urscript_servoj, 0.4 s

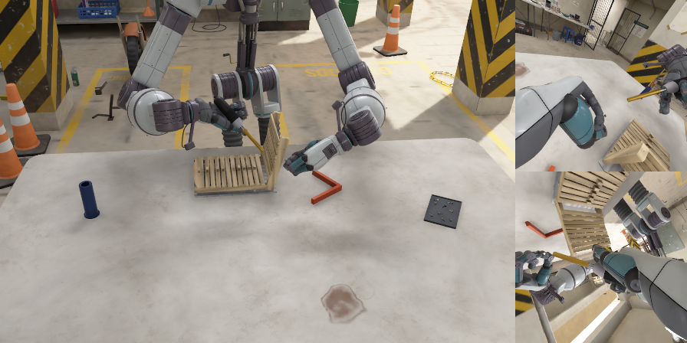R joints 9 34 10 107 -58 96 -15, 494 -240 324, 40 88 27, -71 48 -51, 0, tips 84 117 98, 32 64 104, 7 54 91. L joints 44 11 -40 77 85 -73 3, 594 -167 160, -67 -49 -56, -64 77 8, 0, tips 25 -49 133, 28 -66 135, 9 -55 82. Torso joints 561. Base. Camera 1711 -815 966, -75 37 -54, 44 90 0
servoj([0.1609, 0.5899, 0.1677, 1.8707, -1.0071, 1.6779, -0.2695]) # right
rq_move(255) # right
set_thumb([0.084, 0.117, 0.098]) # right
set_index([0.032, 0.064, 0.104]) # right
set_middle([0.007, 0.054, 0.091]) # right
servoj([0.7667, 0.1954, -0.7051, 1.3445, 1.4856, -1.2678, 0.0480]) # left
rq_move(255) # left
set_thumb([0.025, -0.049, 0.133]) # left
set_index([0.028, -0.066, 0.135]) # left
set_middle([0.009, -0.055, 0.082]) # left
set_torso([0.561])
set_base([0.000, 0.000, 0.0000])

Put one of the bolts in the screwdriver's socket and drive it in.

servoj([0.1821, 0.5681, 0.1017, 1.8733, -1.0515, 1.6679, -0.2907]) # right
set_thumb([0.083, 0.118, 0.098]) # right
set_index([0.032, 0.063, 0.101]) # right
set_middle([0.007, 0.055, 0.087]) # right
servoj([0.7496, 0.1800, -0.7189, 1.3793, 1.4666, -1.2516, 0.0802]) # left
set_thumb([0.025, -0.052, 0.132]) # left
set_index([0.028, -0.062, 0.133]) # left
set_base([0.000, 0.000, 0.0001])
